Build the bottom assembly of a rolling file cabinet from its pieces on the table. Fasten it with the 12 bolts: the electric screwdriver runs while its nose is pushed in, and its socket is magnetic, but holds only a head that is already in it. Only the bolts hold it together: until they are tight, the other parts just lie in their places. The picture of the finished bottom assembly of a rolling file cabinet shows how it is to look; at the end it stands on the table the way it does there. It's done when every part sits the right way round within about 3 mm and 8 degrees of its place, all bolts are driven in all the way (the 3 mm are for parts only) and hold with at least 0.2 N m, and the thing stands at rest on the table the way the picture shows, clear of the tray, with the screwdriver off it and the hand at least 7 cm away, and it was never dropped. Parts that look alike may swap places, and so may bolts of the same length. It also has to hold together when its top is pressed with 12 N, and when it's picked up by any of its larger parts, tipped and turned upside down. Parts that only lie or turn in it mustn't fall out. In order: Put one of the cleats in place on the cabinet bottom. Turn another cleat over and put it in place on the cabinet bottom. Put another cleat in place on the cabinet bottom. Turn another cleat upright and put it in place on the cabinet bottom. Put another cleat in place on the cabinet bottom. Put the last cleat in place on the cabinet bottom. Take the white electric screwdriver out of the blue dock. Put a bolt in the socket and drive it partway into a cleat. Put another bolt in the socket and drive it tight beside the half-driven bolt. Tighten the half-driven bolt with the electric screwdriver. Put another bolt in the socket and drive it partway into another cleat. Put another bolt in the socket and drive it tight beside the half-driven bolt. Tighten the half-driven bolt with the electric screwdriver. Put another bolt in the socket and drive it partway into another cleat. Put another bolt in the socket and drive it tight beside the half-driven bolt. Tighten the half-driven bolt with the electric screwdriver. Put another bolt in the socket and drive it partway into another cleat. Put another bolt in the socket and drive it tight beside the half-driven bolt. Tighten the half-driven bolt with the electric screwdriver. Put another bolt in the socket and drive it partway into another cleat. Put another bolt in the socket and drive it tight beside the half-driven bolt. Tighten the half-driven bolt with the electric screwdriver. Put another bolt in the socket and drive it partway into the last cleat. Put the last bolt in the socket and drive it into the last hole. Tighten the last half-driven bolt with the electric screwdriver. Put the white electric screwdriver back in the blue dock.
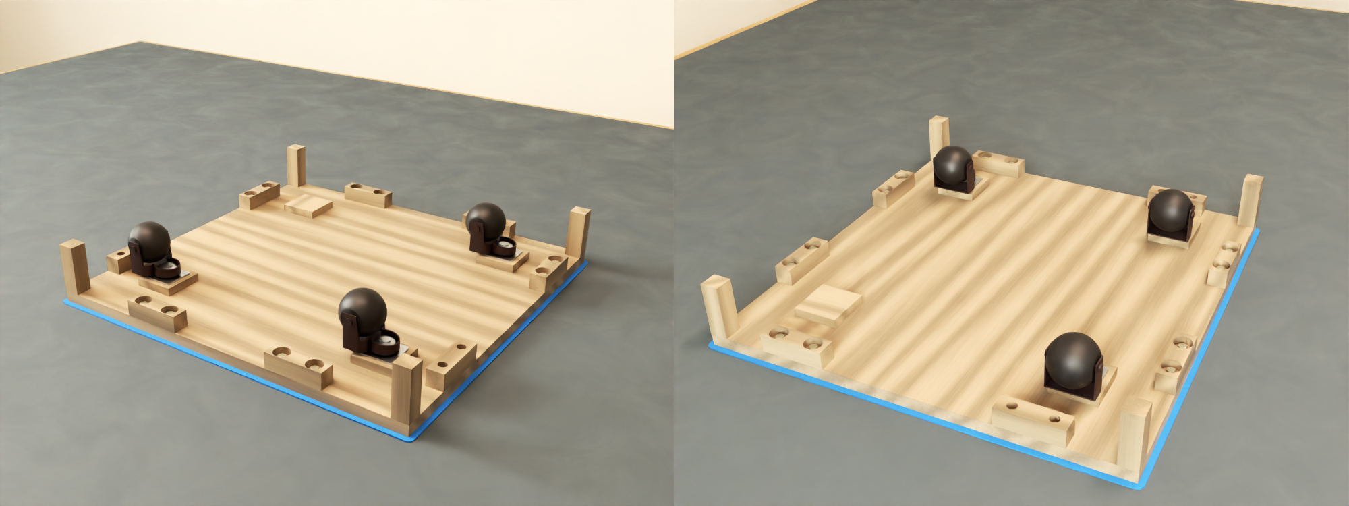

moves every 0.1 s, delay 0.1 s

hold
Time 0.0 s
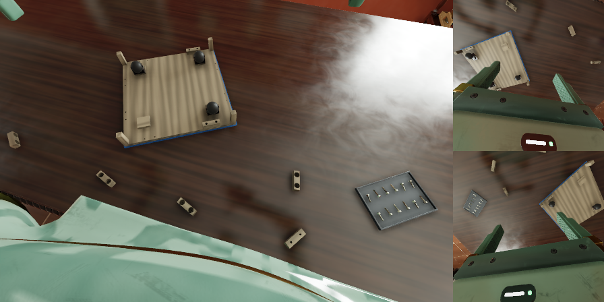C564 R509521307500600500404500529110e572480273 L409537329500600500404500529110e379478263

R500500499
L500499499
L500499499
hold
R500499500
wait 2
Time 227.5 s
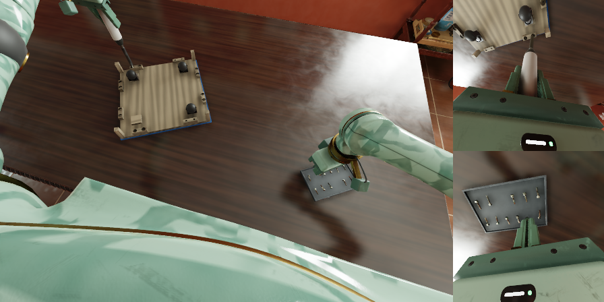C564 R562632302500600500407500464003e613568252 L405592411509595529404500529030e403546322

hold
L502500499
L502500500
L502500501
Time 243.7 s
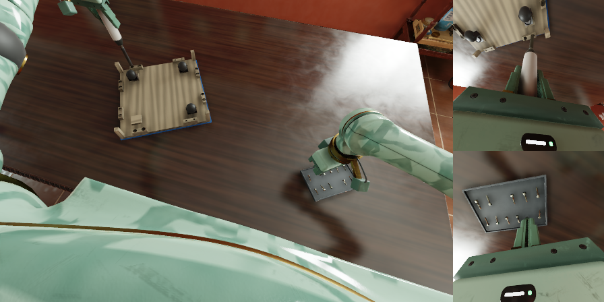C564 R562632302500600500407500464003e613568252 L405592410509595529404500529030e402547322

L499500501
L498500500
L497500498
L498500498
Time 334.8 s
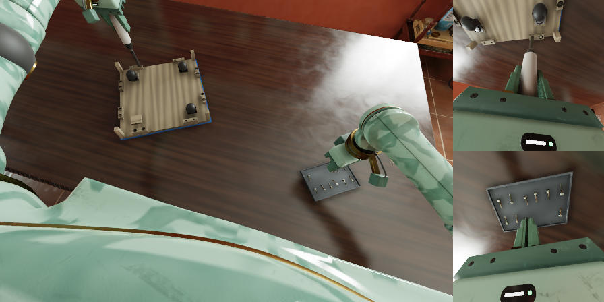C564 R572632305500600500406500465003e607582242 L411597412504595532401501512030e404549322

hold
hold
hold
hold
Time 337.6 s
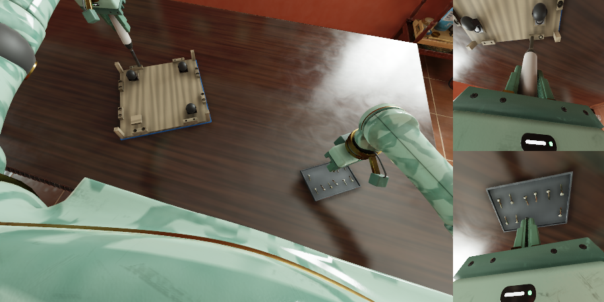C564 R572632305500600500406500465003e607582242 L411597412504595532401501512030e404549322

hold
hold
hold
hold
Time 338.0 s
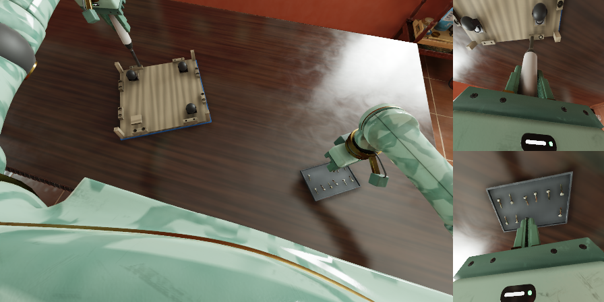C564 R572632305500600500406500465003e607582242 L411597412504595532401501512030e404549322

hold
hold
hold
L500503499
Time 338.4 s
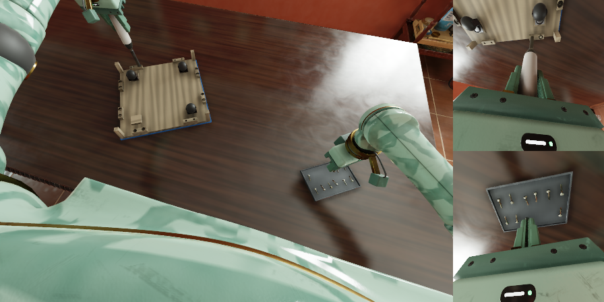C564 R572632305500600500406500465003e607582242 L411597412504595532401501512030e404549322

L500498499
L499492499
L497488499
L493483498
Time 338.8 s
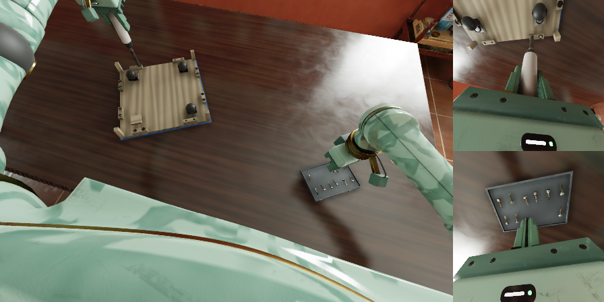C564 R572632304500600500406500465003e607582241 L411596412504595531401501512030e404549322

L488488495
L485497495
L487503497
L493505498
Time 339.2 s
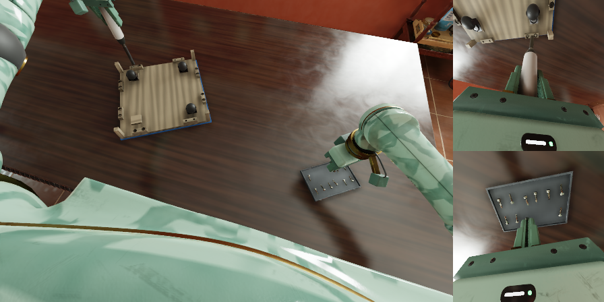C564 R572632305500600500406500465003e607582241 L406592411504595531401501512030e401547321

L497504498
L499502499
L500501499
L501501499
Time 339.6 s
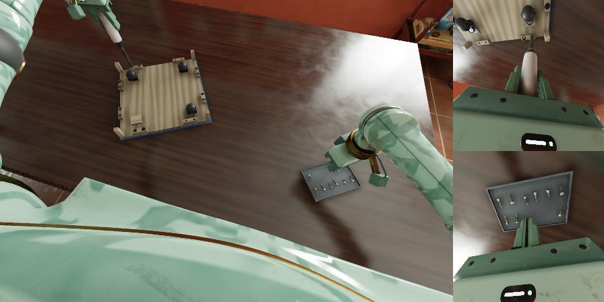C564 R572632305500600500406500465003e607582242 L404594410504595531401500512030e401548321

L500502499
L500504499
L500505499
L500505499
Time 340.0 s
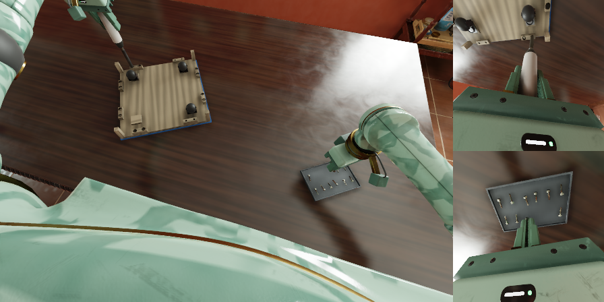C564 R572632305500600500406500465003e607582242 L404595410504595531401500512030e400548321

hold
L499504500
hold
L499503499
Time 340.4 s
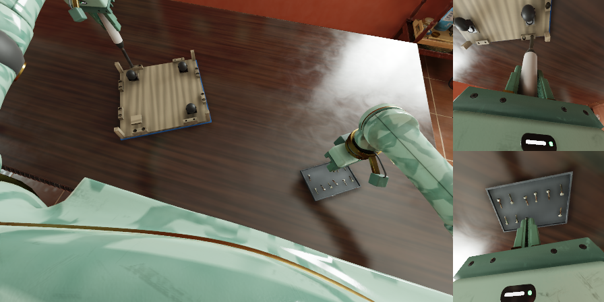C564 R572632305500600500406500465003e607582242 L404595410504595532401501512030e400548321

hold
hold
L499501499
L499500499
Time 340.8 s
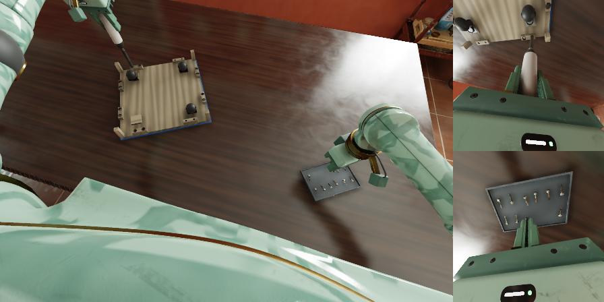C564 R572632305500600500406500465003e607582242 L404595410505595532401501512030e400548321

L499500499
hold
hold
hold
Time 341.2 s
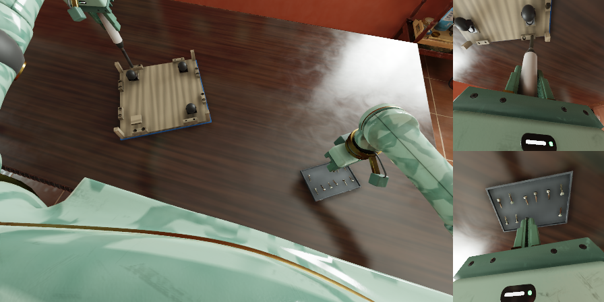C564 R572632305500600500406500465003e607582242 L404595410505595531401501512030e400548321

hold
hold
hold
hold
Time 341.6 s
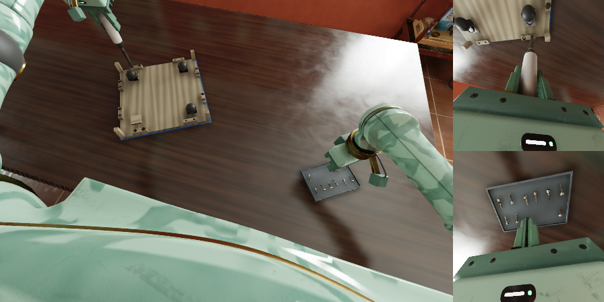C564 R572632305500600500406500465003e607582242 L404595410505595531401501512030e400548321

hold
hold
L500501499
L500502499
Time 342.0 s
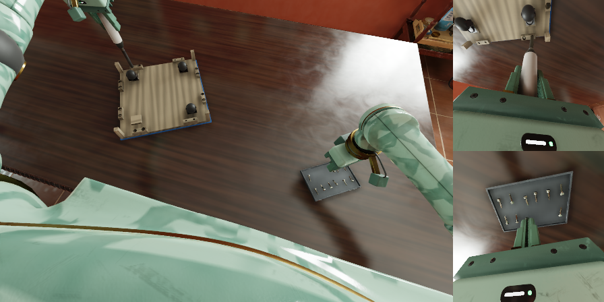C564 R572632305500600500406500465003e607582242 L404595410505595532401501512030e400548321

L500504499
L500504500
L500504500
hold
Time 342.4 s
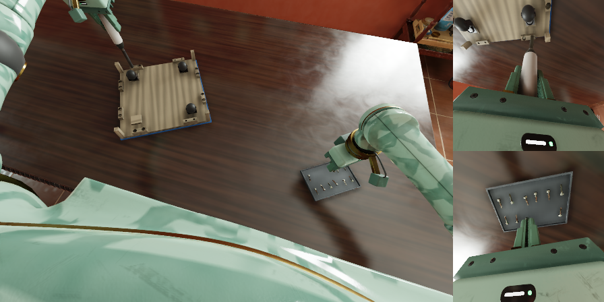C564 R572632305500600500406500465003e607582242 L404595410505595532401501512030e400549321

L500503499
hold
hold
hold
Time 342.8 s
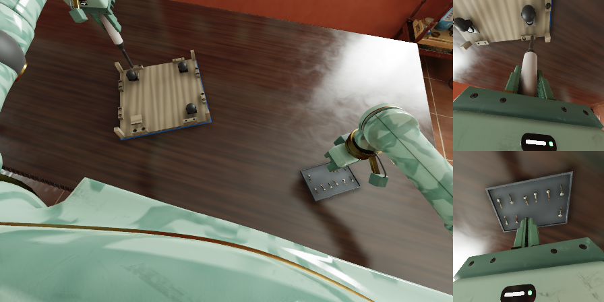C564 R572632305500600500406500465003e607582242 L404596410504595532401501512030e400549321

hold
hold
L500503499
hold
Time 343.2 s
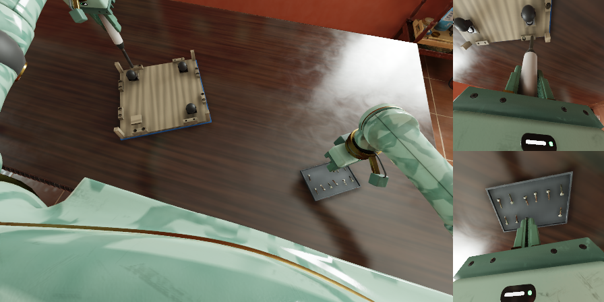C564 R572632305500600500406500465003e607582242 L404596410504595532401501512030e400549321

L499503499
hold
hold
hold
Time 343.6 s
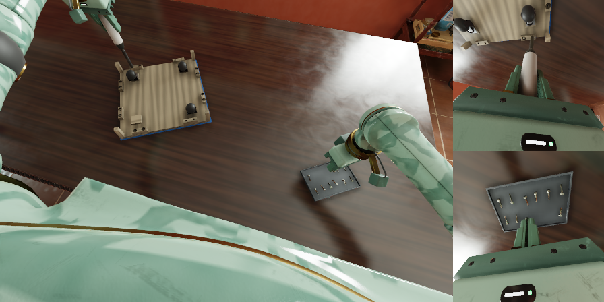C564 R572632305500600500406500465003e607582242 L404596410505595532401501512029e400549321

hold
L500503499
hold
L500503499
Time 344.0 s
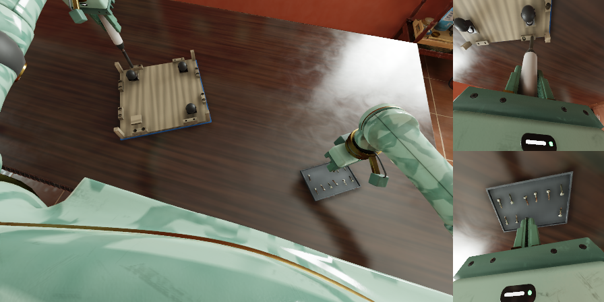C564 R572632305500600500406500465003e607582242 L404596410505595532401501512030e400549321

hold
hold
L499503499
hold
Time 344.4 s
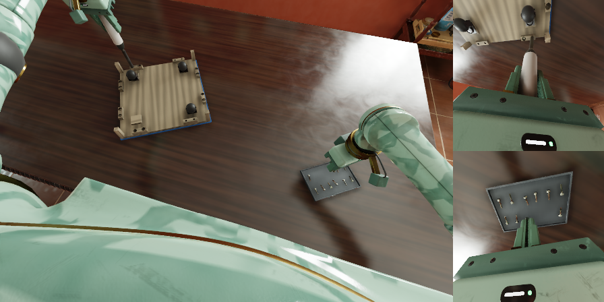C564 R572632305500600500406500465003e607582242 L404596410505595532401501512030e400549320

hold
hold
hold
L500503499
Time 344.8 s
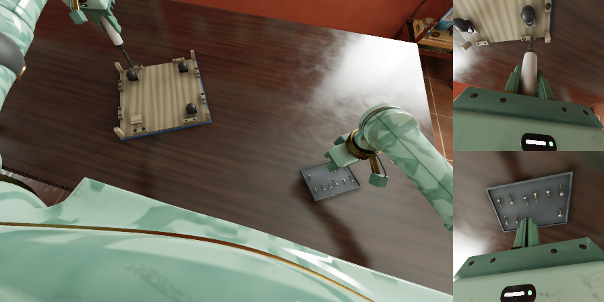C564 R572632305500600500406500465003e607582242 L404596410505595532401501512030e400549320

hold
hold
hold
hold
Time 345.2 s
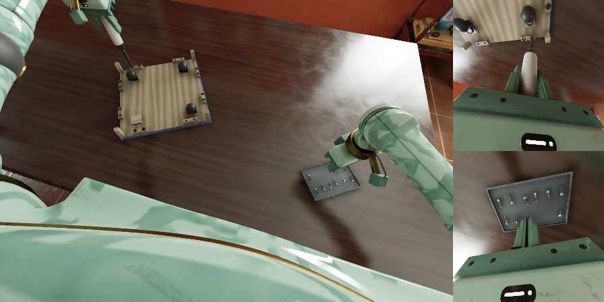C564 R572632305500600500406500465003e607582242 L404596410505595532401501512030e400549320

L500503499
hold
L499503499
L499503500
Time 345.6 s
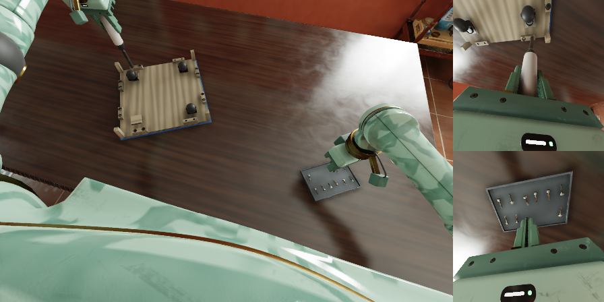C564 R572632305500600500406500465003e607582242 L404596410504595532401501512030e400549320

hold
L500503500
L500503499
L500504499
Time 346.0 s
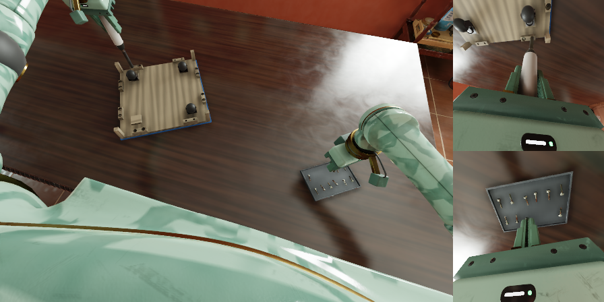C564 R572632305500600500406500465003e607582242 L404597410505595531401501512030e400549321

hold
hold
hold
hold
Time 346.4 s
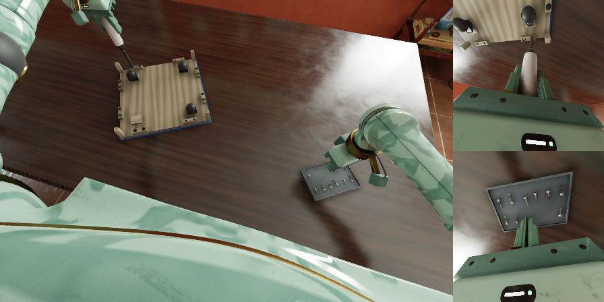C564 R572632305500600500406500465003e607582242 L404597410504595532401501511030e400549321

hold
hold
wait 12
R498497501500501501500 L500499499
R495491502500504503500 L500490498
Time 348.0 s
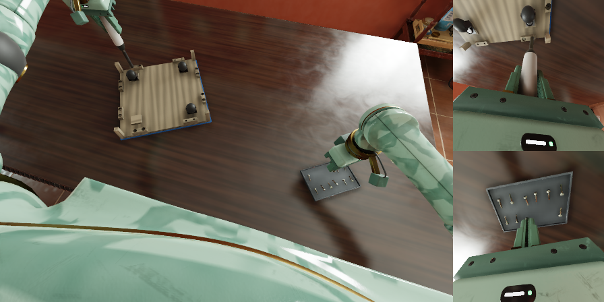C564 R572632305500600500406499465003e607582242 L404597410504595532401501512030e400549321

R488485505499508507500 L502482496
R478483510497515513500 L509475491
R468484513494520517500e490501516 L518474484
R463485515492523520500 L528479476500501500500
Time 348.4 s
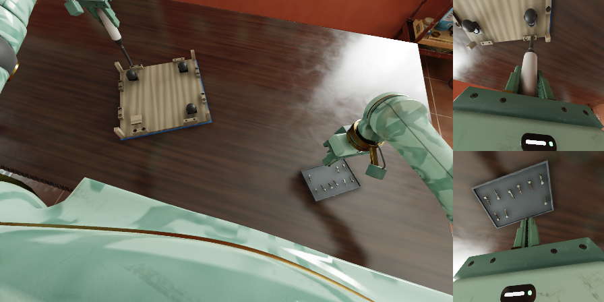C564 R565626308486599498403486482003e607580245 L407589408504595531401500512030e398548320

R461486514491524521500 L535484470
R460487513489525521500 L538485465499501499500
R459487513486524521500 L539483464499502499500
R459487513484523521500e483508512 L539483464
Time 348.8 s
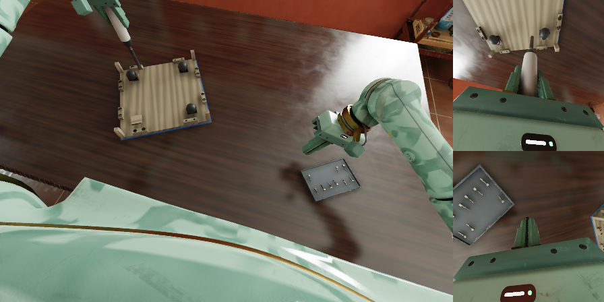C564 R549620314456589493412458520003e602582251 L421583395504595531401500513030e390548314

R459487513483521520500 L540483464
R459488512481520520500 L540483466499501500500
R458488513480519520500 L540483467
R457490514478517519500 L539483467500502499500
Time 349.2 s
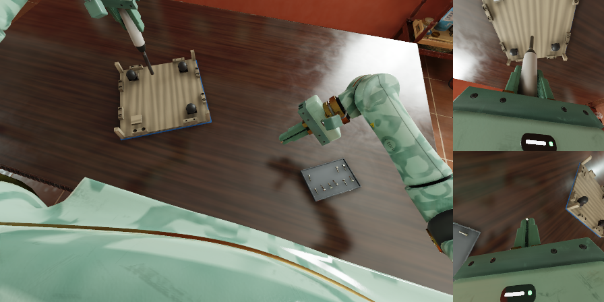C564 R531614320429569489438446557003e595584257 L437576380504595530401499515030e388546313

R457490514477515519500e472509512 L539483466
R457488513476514519500 L540484465
R457487511474512519500 L541485464499501500500
R456486511473510519500 L540485464499502500500
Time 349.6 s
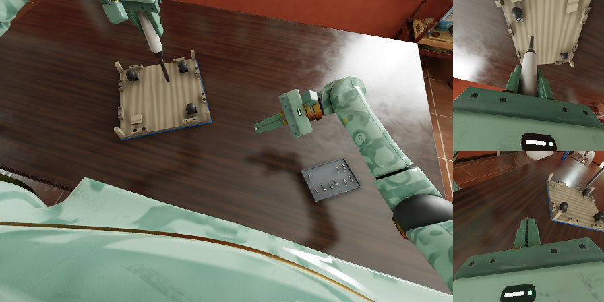C564 R513610326410542486468458585003e584587263 L453570366505595531401500516029e391543315

R456486510474508518500 L538484464
R458487510475506516500 L538482464500501499500
R464489508478504514500 L539481464500501499500
R474493506485502510500 L540481463
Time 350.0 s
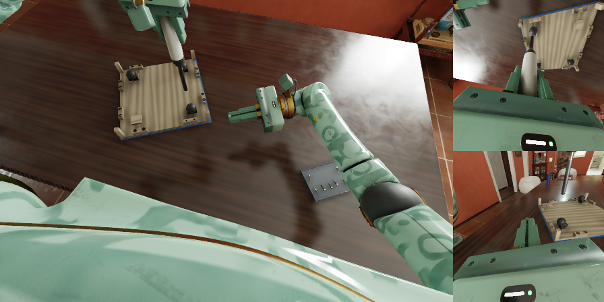C564 R495604331402512485484488598003e570588269 L469564351505595531402500518030e398536321

R484496504491501507500 L538482464499502500500
R491497502494501504500 L534482467e531477512
R495498501 L527484473
R498499500499500501500 L518489481
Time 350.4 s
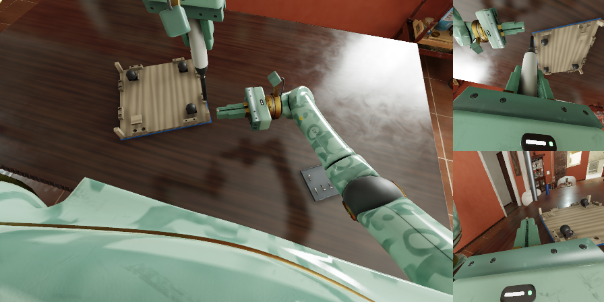C564 R489602333401501486486500599003e562587272 L484557337506595530402500520030e410525327

L511493489
L506496494
L504497497
L502498498
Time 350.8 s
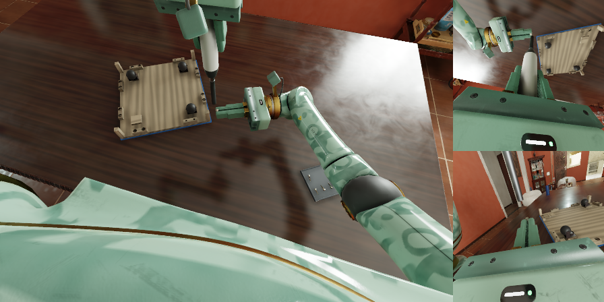C564 R489602333401500486486500599003e562587272 L488555333506595530402500520030e416520329

hold
L500499499
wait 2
L500499499501501500500
hold
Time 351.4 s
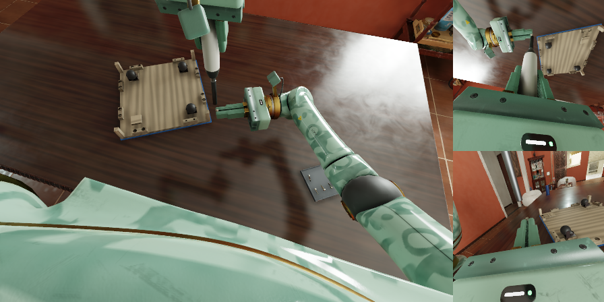C564 R489602333401500486486500599003e562587272 L489555333506595529402500520030e417520329

hold
hold
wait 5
L500502500
L502510502
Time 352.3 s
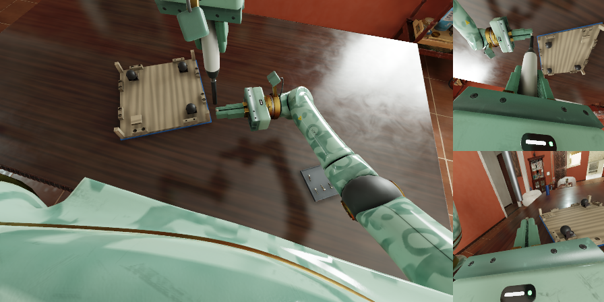C564 R489602333401500486486500599003e562587272 L489555333506595530402500521030e417520329

L503515503
L502515502
L501512501
L500508500
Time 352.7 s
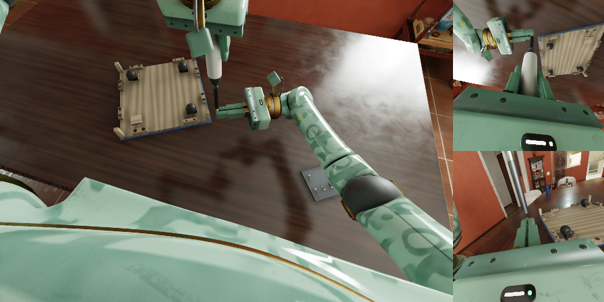C564 R489602333401500486486500599003e562587272 L490561334506595530402500521030e417525329

L500505500
R500499500 L500504500
R500498500500500500509 L500504500e501508500
L500506499
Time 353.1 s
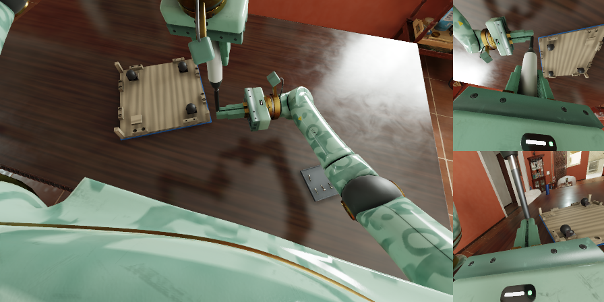C564 R489603333401501486486500599003e562587272 L490563335506595530402500521030e417527329

L500506499
L500505498
hold
L500504498
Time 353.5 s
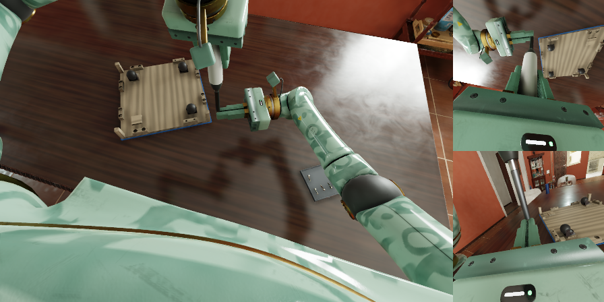C564 R489604333401502486486500599003e562587272 L490565335506595530402500521030e417530330

L500502499
L500499500
L500498500
L500499500
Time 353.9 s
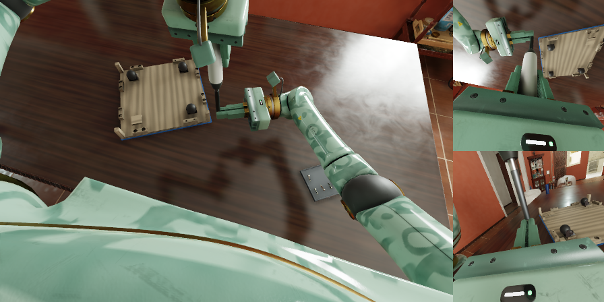C564 R489603333401502486486500599003e562587272 L490564335506595530402500521030e417529330

L499501500500500500500
hold
hold
L500501499
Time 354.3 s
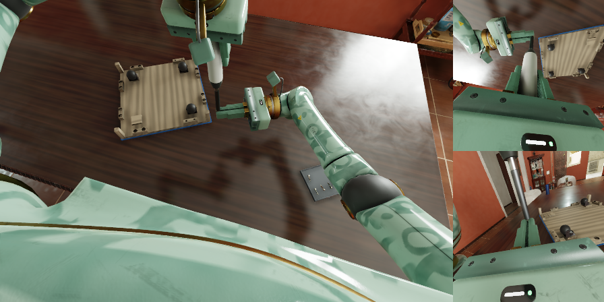C564 R489603333401501486486500599003e562587272 L490564335507595530402501521030e417529330

R500498499
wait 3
L500500499
L500495499
L500489499
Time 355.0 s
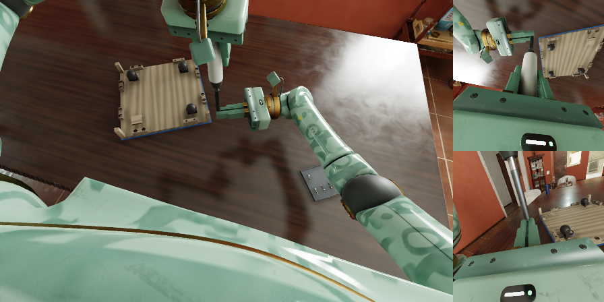C564 R489603333401501486486500599002e562587272 L490564335507595530402500521030e417528330

L499485500
L499485500
R500501499 L500486500
L500490500
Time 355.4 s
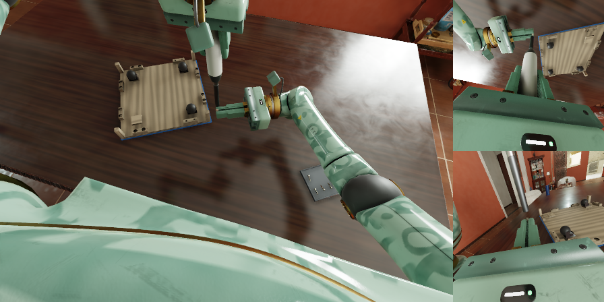C564 R489603333401500486486500599002e561587272 L490559335506595530402500521030e417524329

L500494500
hold
hold
hold
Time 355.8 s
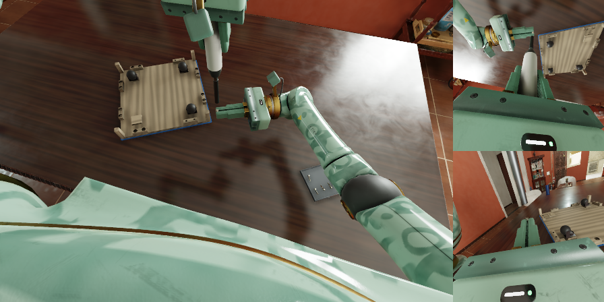C564 R489603333401501486486500599002e561587272 L490556336506595530402500521030e417522329

hold
hold
hold
hold
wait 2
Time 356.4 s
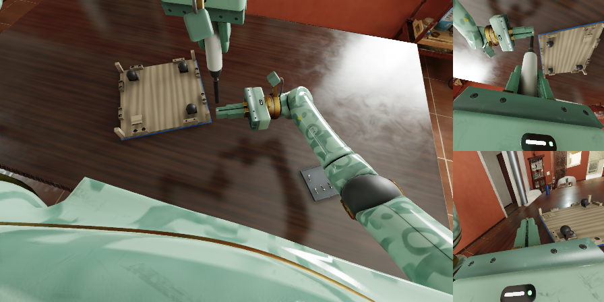C564 R489603333401501486486500599002e561587272 L490556336506595530402500521030e417522329

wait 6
L500500499
L500507497
L499513496e500513501
L499514496
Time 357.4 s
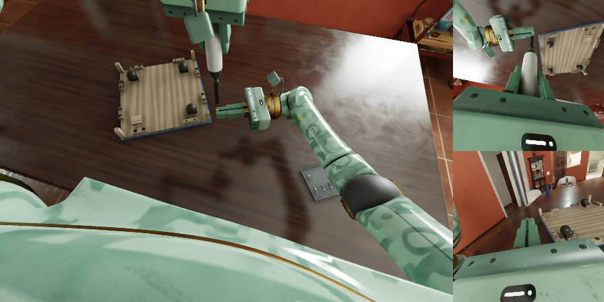C564 R489603333401501486486500599003e561587272 L490558335506595530402500521030e417523329

L499511498
L499507499
R500499499 L500504499
L500503498
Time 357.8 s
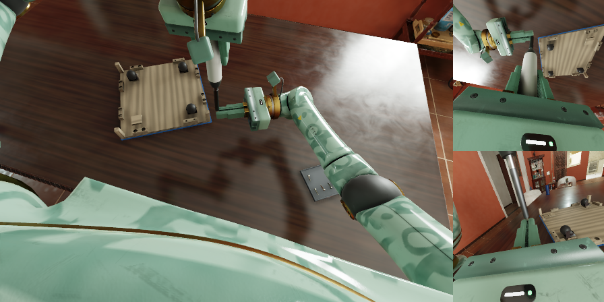C564 R489603333401501486486500599003e561587272 L489563335506595530402500521030e417528330

L501503498
L501504499
L501505500
L500504499
